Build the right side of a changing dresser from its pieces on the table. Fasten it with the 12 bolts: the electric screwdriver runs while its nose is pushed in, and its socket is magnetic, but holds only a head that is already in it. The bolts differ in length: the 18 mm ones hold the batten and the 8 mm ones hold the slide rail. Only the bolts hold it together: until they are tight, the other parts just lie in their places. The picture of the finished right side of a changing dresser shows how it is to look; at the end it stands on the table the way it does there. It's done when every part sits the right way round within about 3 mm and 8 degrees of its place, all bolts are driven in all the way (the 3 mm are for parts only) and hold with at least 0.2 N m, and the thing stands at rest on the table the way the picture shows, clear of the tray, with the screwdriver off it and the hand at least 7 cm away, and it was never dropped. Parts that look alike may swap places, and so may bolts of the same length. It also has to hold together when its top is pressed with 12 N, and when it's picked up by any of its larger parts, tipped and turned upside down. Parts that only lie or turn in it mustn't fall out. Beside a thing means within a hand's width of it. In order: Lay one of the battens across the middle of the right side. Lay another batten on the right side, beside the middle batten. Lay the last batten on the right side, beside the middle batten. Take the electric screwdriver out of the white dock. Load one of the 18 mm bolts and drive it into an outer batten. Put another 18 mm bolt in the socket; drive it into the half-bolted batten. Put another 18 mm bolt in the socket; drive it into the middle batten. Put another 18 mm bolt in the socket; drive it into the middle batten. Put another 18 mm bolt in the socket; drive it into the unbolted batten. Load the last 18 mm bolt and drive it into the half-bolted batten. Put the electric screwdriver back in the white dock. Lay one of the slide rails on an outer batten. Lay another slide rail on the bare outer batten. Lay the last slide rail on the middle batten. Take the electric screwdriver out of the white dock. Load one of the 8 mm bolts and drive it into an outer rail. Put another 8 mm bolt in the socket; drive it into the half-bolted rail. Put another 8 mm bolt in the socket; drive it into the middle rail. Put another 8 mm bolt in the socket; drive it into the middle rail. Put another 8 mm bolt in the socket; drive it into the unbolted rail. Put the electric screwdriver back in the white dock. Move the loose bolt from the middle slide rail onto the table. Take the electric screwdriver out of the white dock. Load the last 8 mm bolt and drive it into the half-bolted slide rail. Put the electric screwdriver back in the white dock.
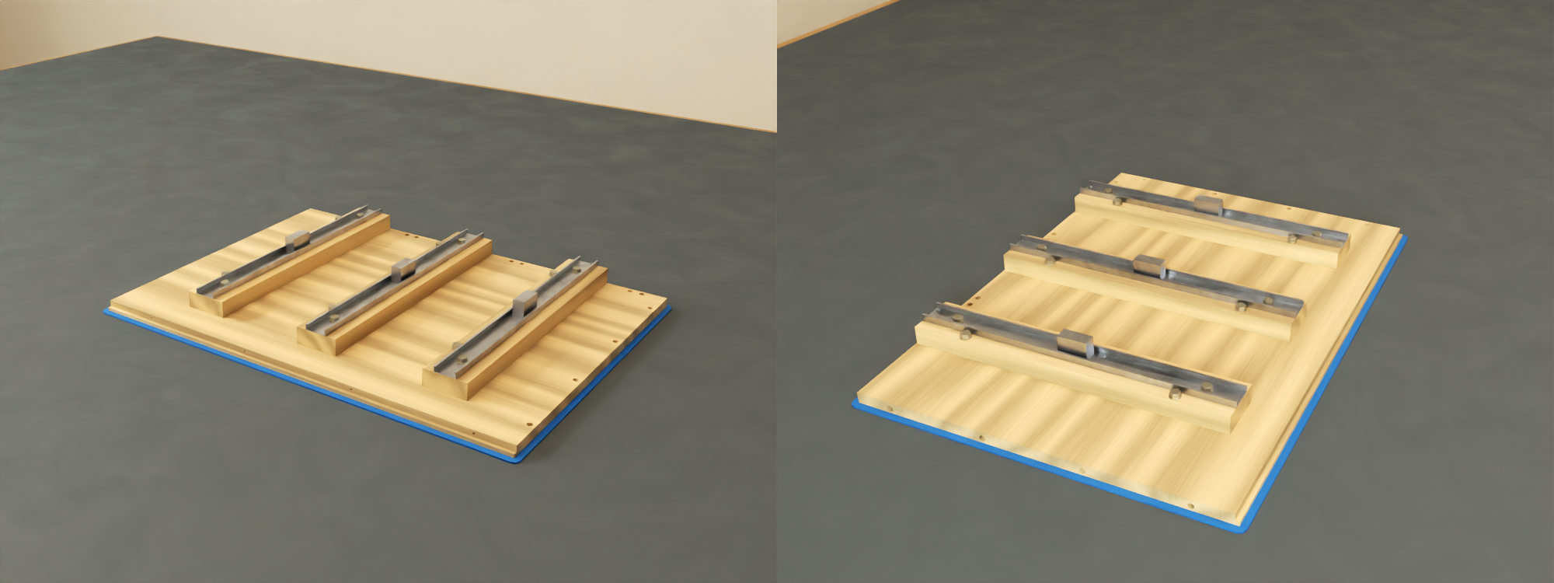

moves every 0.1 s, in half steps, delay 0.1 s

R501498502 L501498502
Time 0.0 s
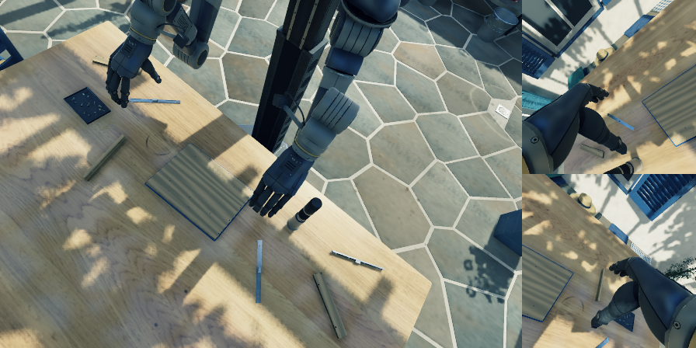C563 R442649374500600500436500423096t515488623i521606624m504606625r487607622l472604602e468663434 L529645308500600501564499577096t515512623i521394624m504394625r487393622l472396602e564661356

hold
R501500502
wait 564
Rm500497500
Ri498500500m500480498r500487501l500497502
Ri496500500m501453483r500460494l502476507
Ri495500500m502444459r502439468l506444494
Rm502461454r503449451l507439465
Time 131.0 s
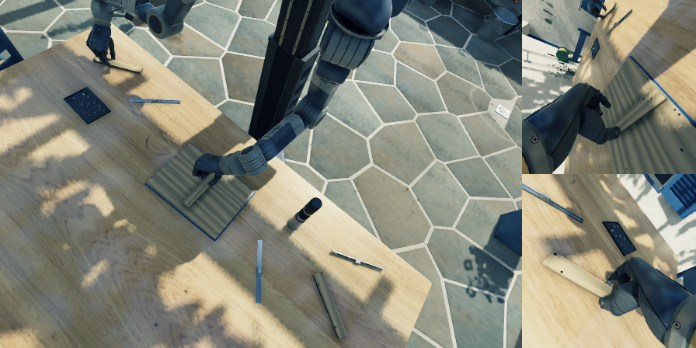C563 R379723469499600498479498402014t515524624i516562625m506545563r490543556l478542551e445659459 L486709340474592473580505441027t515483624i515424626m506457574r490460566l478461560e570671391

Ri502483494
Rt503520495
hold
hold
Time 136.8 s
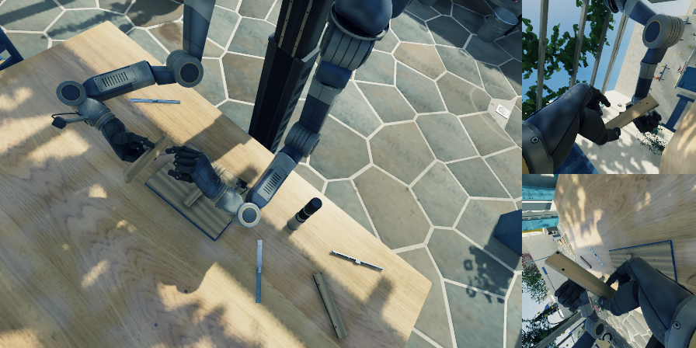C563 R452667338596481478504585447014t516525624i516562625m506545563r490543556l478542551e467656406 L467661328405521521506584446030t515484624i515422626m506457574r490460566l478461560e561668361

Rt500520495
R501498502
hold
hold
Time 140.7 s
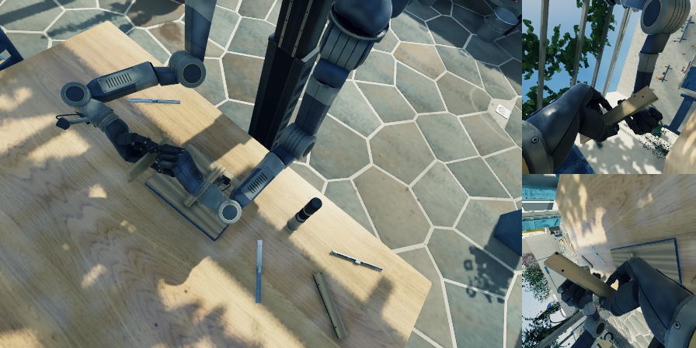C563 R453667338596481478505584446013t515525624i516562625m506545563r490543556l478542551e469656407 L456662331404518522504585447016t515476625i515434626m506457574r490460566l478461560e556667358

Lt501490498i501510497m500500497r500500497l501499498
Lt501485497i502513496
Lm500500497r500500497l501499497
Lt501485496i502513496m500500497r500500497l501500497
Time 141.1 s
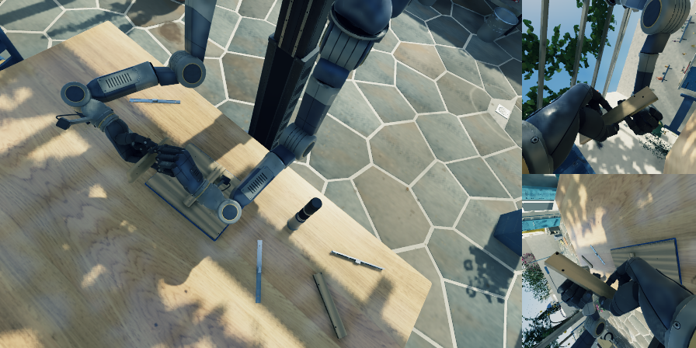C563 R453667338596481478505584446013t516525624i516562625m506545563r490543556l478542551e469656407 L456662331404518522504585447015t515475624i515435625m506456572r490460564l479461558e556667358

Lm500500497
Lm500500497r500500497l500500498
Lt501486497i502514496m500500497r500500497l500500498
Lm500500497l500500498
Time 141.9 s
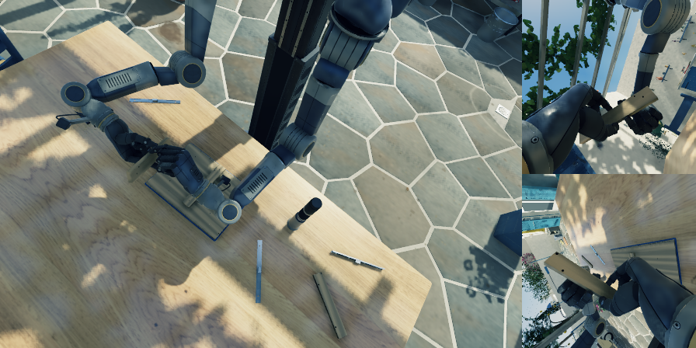C563 R453667338596481478505584446013t516525624i516562625m506545563r490543556l478542551e469656407 L456662331404518522504585447014t515475624i515435626m506456565r490459557l479460553e556667358

Ll500499499
Lr500499499
Lr499499499
Lr499498499
hold
Lr500499500
hold
hold
hold
hold
hold
hold
hold
hold
hold
hold
Rt501519495
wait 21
Rt501512498i502489497
Rt500502500i500498500
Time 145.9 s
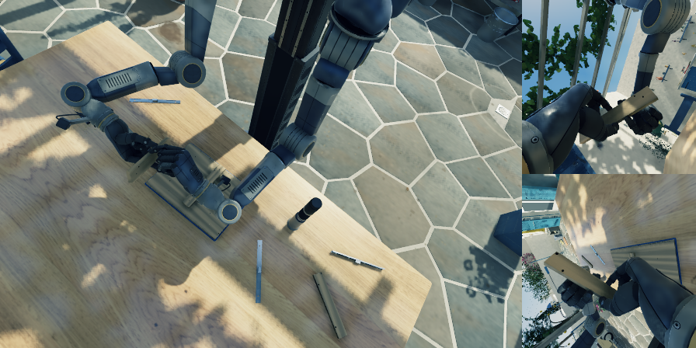C563 R453667338596481478505584446013t515525624i516562625m506545563r490543556l478542551e469656407 L456662331404518522504585447015t515475624i515435626m506455563r490457556l478458551e556667358

Rt500499500i500501500
Rt500498500i500502500
Rt500497499i500503499
Rt500494500i500508500m500500502r500499501l500499501
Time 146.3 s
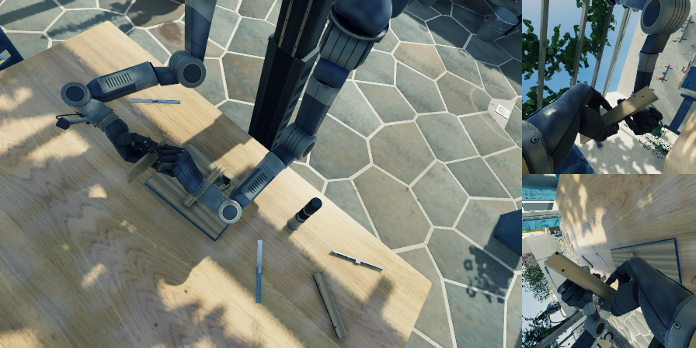C563 R453667338596481478505584446017t515523624i516565626m506545563r490543556l478542551e469656407 L456662331404518522504585447015t515475624i515435626m506455563r490457556l478458551e556667358

Rt500492500i500512500m500499506r500497503
Rt500496500r500498506l500498505 Li502513496
Rm500500506l500499504
Ri499501500m500500506r500500503l501498504
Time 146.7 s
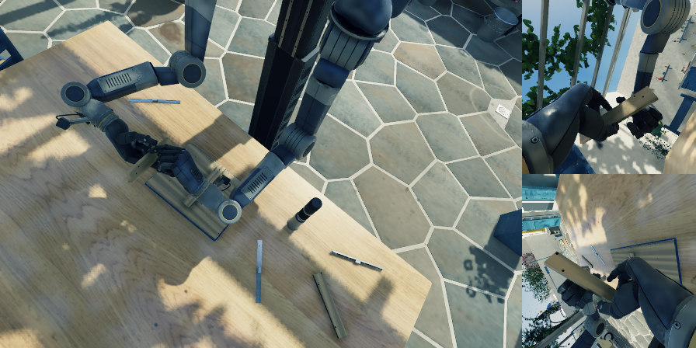C563 R453667338596481478505584446029t515516624i516577626m506544568r490540560l478540554e469656407 L456662331404518522504585447015t515475624i515435625m506455563r490457556l478458551e556667358

R501500502r500500502l501499504
R499500503r500500502
R493502505m500500501r500500502l500500503
R479504507r500500502
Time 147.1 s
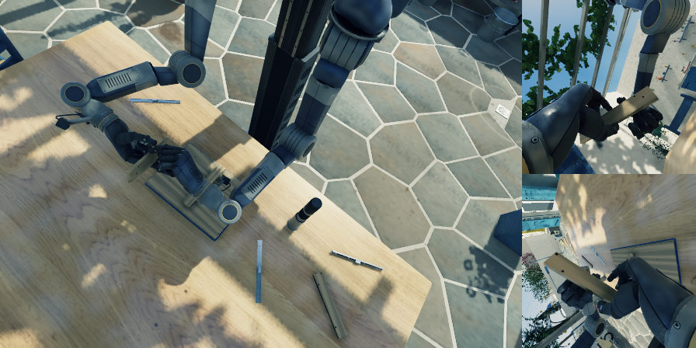C563 R453668338596481478505584446029t515517624i515577626m506544574r490540563l479539558e469656407 L456662331404518522504585447015t515475624i515435625m506455563r490457556l478458551e556667358

R462506512r500500502 L503498501
R440508515501500502500r500500502 L504498501
R425508516505500507500 L510500503499500498500
R416502515509502518500 L517502505497498492500
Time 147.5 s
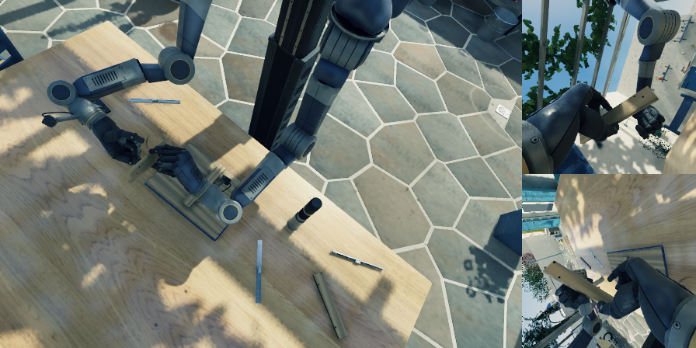C563 R442670340596482478504585447029t515517624i515577626m506544574r490540566l479539560e461653406 L456662331404518521504585447015t515475624i515435625m506455563r490457556l478458551e556667358

R418496515511504530500 L521508511496498482500
R427490516516506543500 L521524522495500468500
R437488519521508552500 L520542531494498453500
R444492522522508556500 L516556532493496445500
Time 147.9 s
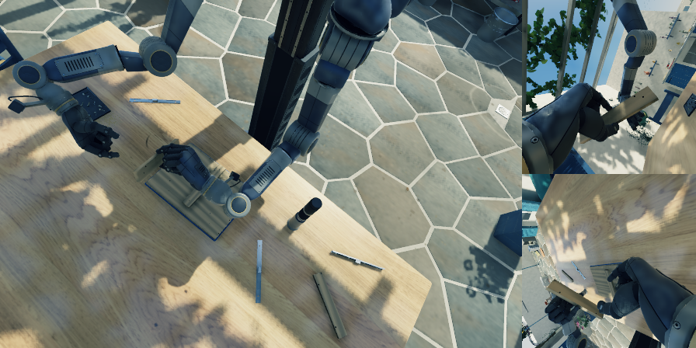C563 R424670343596510474479588456029t515517624i515577626m506544574r490540566l479539560e449647406 L460667335409536520520580444015t515475624i515435625m506455563r490457556l478458551e560669363

R451496528523508558500 L512566534491496439500
R457502533523508558500 L510572535490496438500
R462506537523506558500 L511574536491496439500
R466508542523506558500 L509576537489496440500
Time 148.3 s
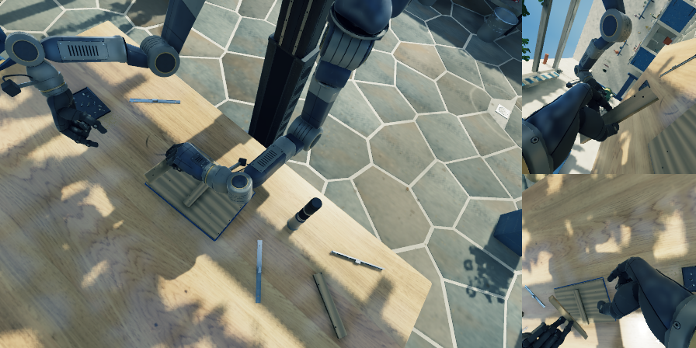C563 R412672350580554474440576474029t515517624i515577626m506544574r490540566l479539560e450649408 L464684342434574513555559441015t515475624i515435625m506455563r490457556l478458551e564670369

R472510546522508556500 L508576535488498438500
R477514549522508556500 L508576535490496438500
R482516551523506558500 L507572531492496441500
R486516556523506558500 L505564526493496451500
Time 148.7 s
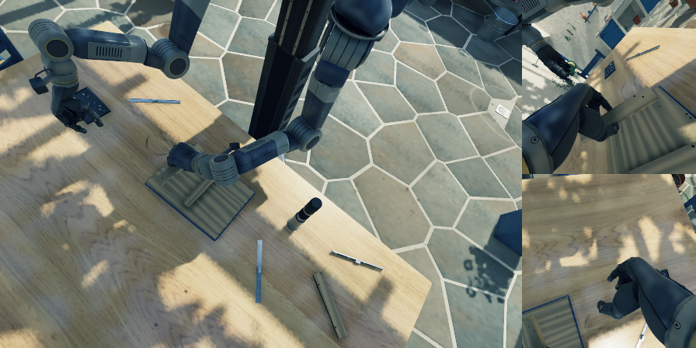C563 R404676361547587483412546489029t515517624i515577626m506544574r490540566l479539560e455657415 L467702349475597506576523439015t515475624i515435625m506455563r490457556l478458551e562670368

R491518558520500556500 L505558519494498466500e484492474
R497520563516490551500 L505548513496500482500
R502522565512478540500 L505536507497500492500
R506522564507460525500 L504522505
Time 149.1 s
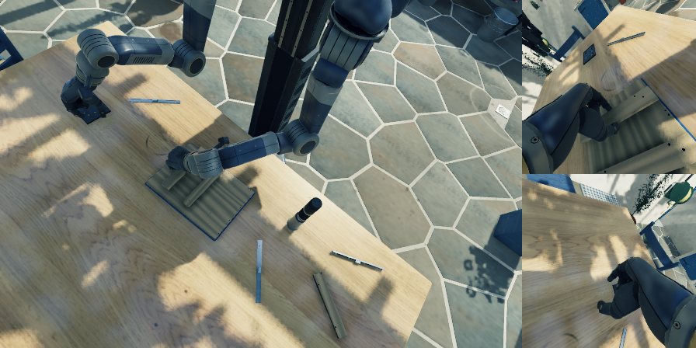C563 R401680374508600497401508489029t515517624i515577626m506544574r490540566l479539560e466666428 L468715352497600502580503440015t515475624i515435625m506455563r490457556l478458551e559669363

R510520562502448512500 L501512502
R514518561501442504500
R519518559500440500500 L500500500
R527514556500438500500
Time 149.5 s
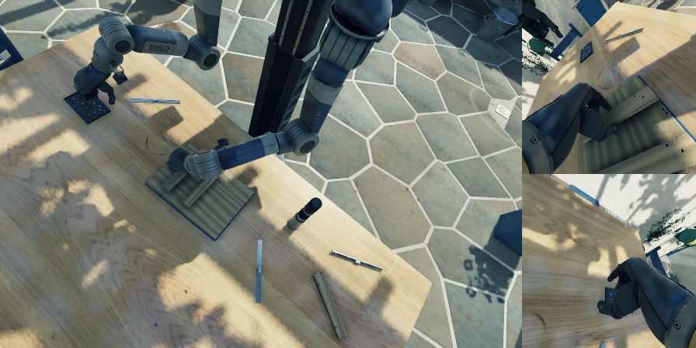C563 R403685388500600500413500451029t515517624i515577626m506544574r490540566l479539560e477671443 L468717353498600501580503440015t515475624i515435625m506455563r490457556l478458551e559669363

R533510556500440500500
R541508553500446500500
R542506545500456500500
R533504533500470500500
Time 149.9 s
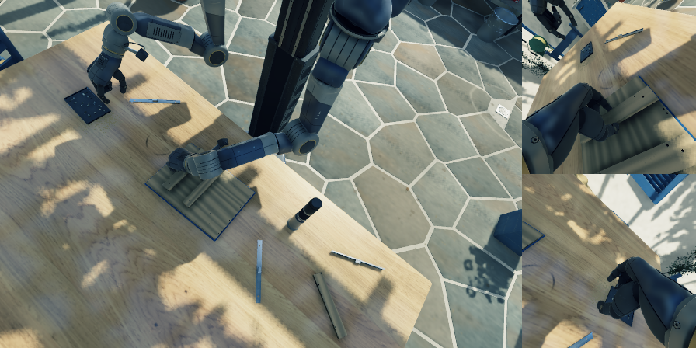C563 R410687400500600500441500419029t515517624i515577626m506544574r490540566l479539560e485672449 L468717353498600501580503440015t515475624i515435625m506455563r490457556l478458551e559669363

R522502520500482500500
hold
hold
hold
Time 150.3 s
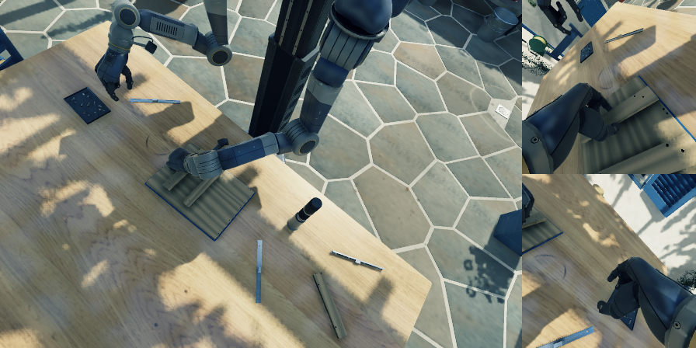C563 R414688403500600500451500413029t515517624i515577626m506544574r490540566l479539560e489671450 L468717353498600501580503440015t515475624i515435625m506455563r490457556l478458551e559669363

R503498501
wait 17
Lt501485496
hold
hold
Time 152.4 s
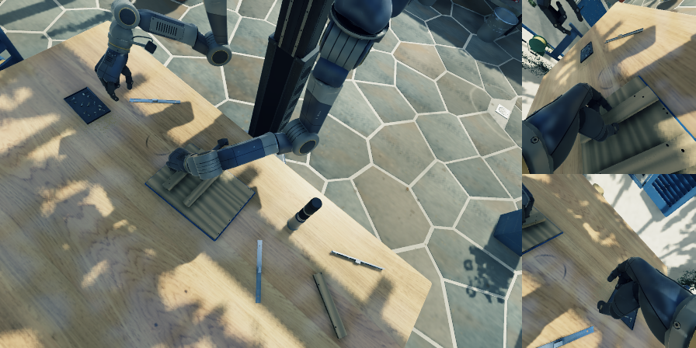C563 R414688403500600500450500413029t515517624i515577626m506544574r490540566l479539560e489671450 L468717353498600501580503440015t515475624i515435625m506455563r490457556l478458551e559669363

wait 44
L503500501
L501504502
L501506502501498502500
L501508502
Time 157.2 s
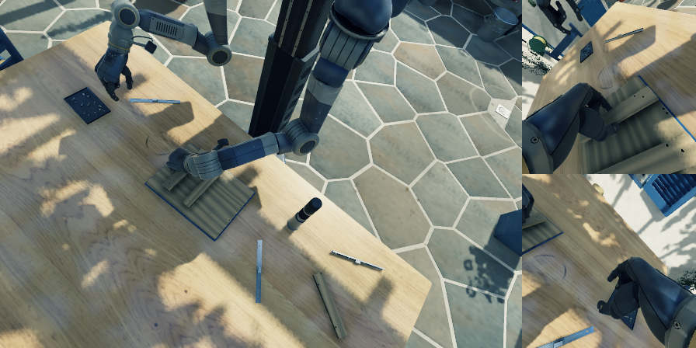C563 R414688403500600500450500413029t515517624i515577626m506544574r490540566l479539560e489671450 L468718353498600501580503440014t515474624i515435625m506455563r490457556l478458551e559669363

L501512502
L499510504
L499506504t502486497
L499502504
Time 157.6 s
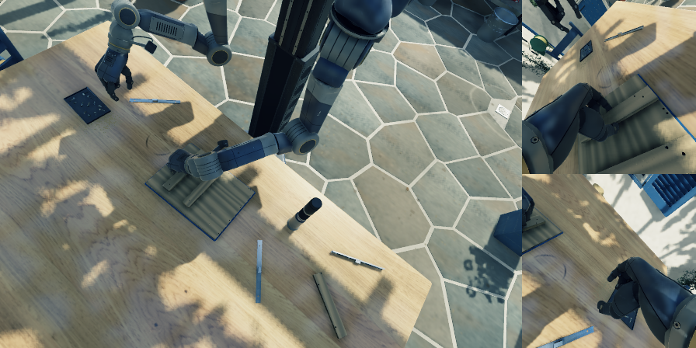C563 R414688403500600500450500413029t515517624i515577626m506544574r490540566l479539560e489671450 L468720353497600502580504440014t515474624i515435625m506455563r490457556l478458551e559669364

L499502504
L498502505
L498502505t502485496i502512497
Li501512497
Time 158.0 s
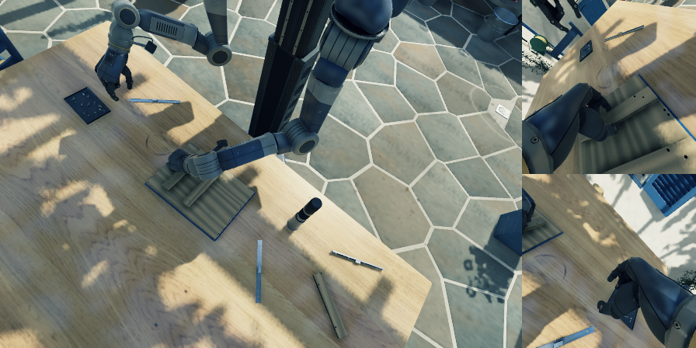C563 R414688403500600500450500413029t515517624i515577626m506544574r490540566l479539560e489671450 L467720353497600502580503440015t515475625i515435625m506455563r490457556l478458551e559669363

L499502503
R501500502 L501502502
L504502499
L504502499501502502500
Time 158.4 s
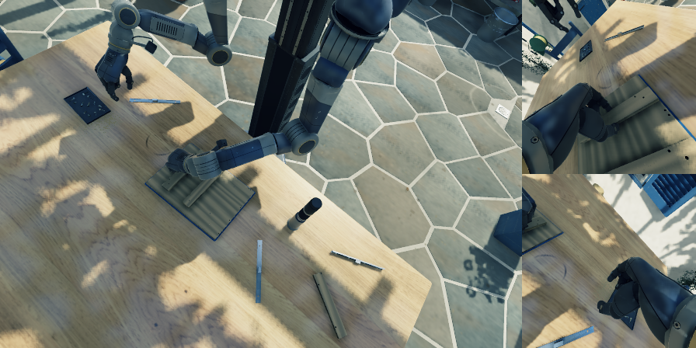C563 R414688403500600500450500413029t515517624i515577626m506544574r490540566l479539560e489671450 L467720353497600502580503440015t515475624i515436625m506455563r490457556l478458551e559669363

L504502499
hold
L503502501i502513496
L499502503
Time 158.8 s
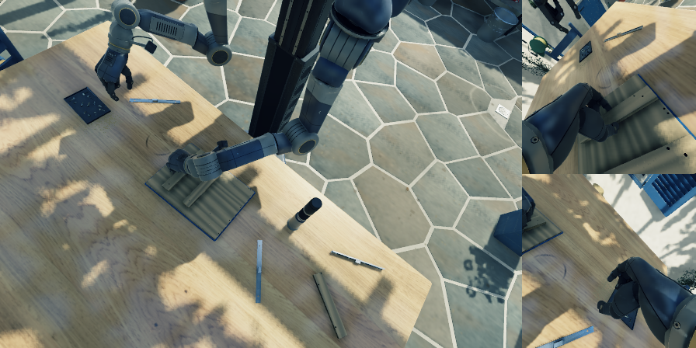C563 R414688403500600500450500413029t515517624i515577626m506544574r490540566l479539560e489671450 L468720353497600502580504440014t515474624i515435626m506455563r490457556l478458551e559669363

hold
Lt501486497
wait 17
Lt500485497
hold
hold
hold
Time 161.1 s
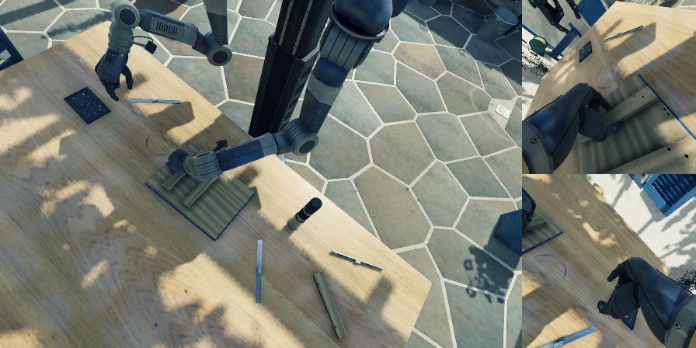C563 R414688403500600500450500413029t515517624i515577626m506544574r490540566l479539560e489671450 L467720353497600502580504440015t515475624i515435625m506455563r490457556l478458551e559669363

hold
hold
hold
hold
hold
hold
hold
hold
hold
hold
hold
hold
hold
hold
hold
hold
hold
hold
hold
hold
hold
hold
hold
hold
hold
hold
hold
hold
Lt499485496
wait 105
Lt499483495i503515496
L501502502t501472490i505526490m500500501r500501501l500500501
Lt502468488i506530488
Lt500487497i500513496r500500501
